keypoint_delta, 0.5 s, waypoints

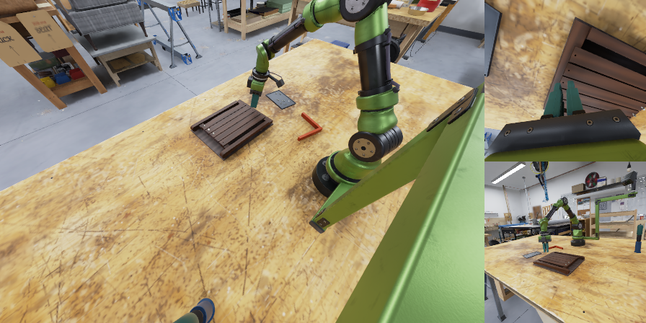R 57 463 656, -12 99 3, -25 0 -97, 12. Camera 536, 0 82 57, 100 0 0

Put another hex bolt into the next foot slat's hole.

R611510587518497522479498536
